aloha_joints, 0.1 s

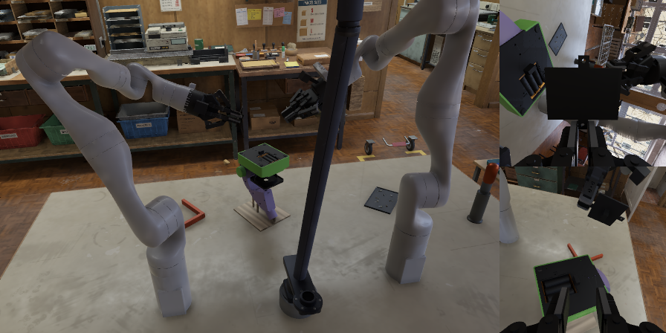R joints -7 11 -9 107 -58 73 124, 412 -71 380, 0 83 -56, 98 11 16, 26. L joints -53 34 -66 104 -41 68 7, 400 113 392, -16 -91 -38, 15 -40 90, 8. Camera -644 199 813, 86 -11 -50, -14 -99 -3
[-0.922, 0.590, -1.145, 1.818, -0.714, 1.190, 0.124, 0.09, -0.120, 0.186, -0.149, 1.875, -1.015, 1.274, 2.159, 0.31]

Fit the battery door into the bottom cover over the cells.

[-0.935, 0.673, -1.234, 1.959, -0.885, 0.998, 0.333, 0.00, -0.224, 0.268, -0.127, 1.925, -1.161, 1.408, 2.300, 0.31]
